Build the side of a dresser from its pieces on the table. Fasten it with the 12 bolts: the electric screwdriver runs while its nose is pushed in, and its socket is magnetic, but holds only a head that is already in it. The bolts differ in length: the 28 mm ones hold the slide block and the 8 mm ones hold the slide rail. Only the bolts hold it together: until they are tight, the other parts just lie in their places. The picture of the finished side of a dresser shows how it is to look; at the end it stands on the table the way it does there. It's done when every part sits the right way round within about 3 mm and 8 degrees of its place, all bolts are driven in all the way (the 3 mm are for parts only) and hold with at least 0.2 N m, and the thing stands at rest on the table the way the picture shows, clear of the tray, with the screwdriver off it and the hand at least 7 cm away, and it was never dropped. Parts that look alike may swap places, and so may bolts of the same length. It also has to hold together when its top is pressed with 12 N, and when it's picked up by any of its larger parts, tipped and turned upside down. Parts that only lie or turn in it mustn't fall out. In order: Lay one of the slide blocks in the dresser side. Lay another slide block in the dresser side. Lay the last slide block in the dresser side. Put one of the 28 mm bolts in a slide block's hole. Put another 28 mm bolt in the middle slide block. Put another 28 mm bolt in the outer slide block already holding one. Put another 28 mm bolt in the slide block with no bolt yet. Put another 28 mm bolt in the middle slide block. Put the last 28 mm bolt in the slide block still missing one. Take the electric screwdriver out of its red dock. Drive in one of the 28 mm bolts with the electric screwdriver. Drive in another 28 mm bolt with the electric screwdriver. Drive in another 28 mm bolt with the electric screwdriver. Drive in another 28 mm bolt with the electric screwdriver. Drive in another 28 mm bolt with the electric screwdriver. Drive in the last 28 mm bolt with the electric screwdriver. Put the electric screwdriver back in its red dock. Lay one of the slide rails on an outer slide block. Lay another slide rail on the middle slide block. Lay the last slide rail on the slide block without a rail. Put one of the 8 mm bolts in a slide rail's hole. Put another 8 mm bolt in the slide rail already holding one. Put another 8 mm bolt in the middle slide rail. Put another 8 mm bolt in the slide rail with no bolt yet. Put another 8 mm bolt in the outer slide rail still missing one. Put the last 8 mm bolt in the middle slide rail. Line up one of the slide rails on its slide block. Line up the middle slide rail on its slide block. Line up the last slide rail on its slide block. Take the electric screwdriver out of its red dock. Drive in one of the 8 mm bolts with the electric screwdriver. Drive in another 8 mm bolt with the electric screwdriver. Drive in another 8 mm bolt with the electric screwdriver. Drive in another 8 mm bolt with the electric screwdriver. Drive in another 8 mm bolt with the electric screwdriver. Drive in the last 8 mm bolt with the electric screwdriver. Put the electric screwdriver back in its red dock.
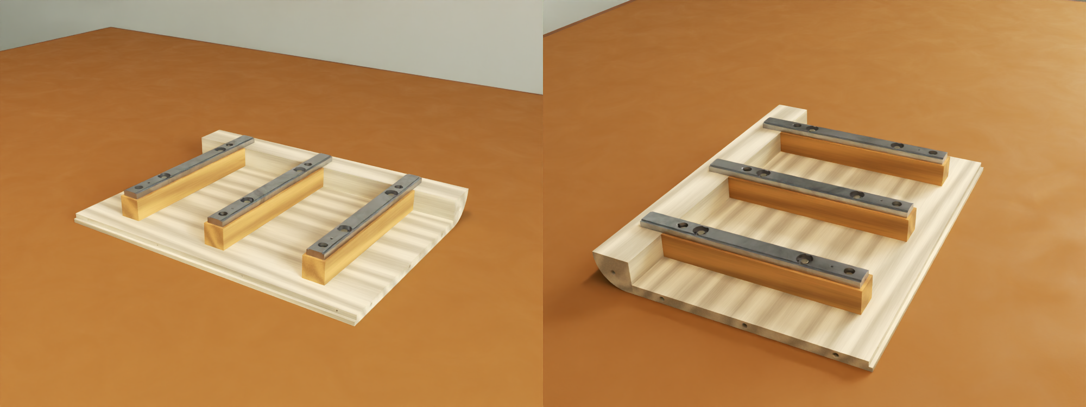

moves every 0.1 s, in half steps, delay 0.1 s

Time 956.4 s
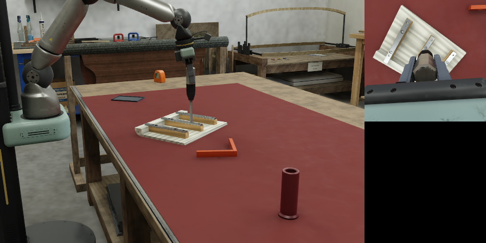C516 R512574649519598499509498400034e416489660

hold
hold
hold
hold
hold
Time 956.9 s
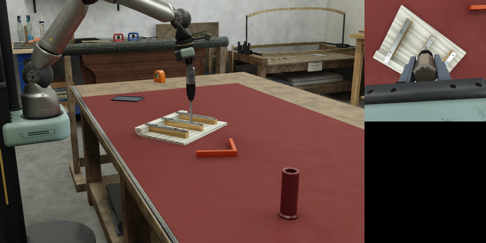C516 R512574649519598499509498400034e416489660

hold
hold
hold
hold
hold
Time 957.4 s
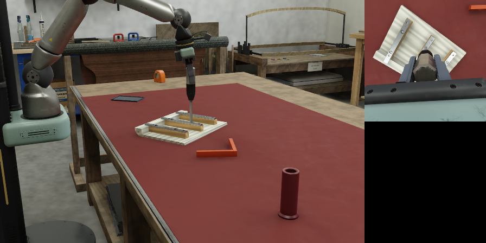C516 R512574649519598499509498400034e416489660

hold
hold
hold
hold
hold
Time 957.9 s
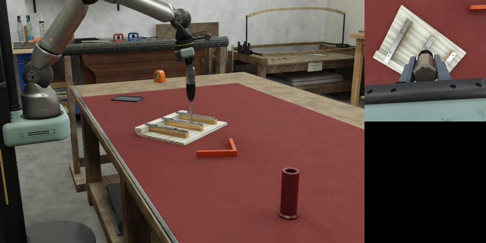C516 R512574649519598499509498400034e416489660

hold
hold
hold
hold
hold
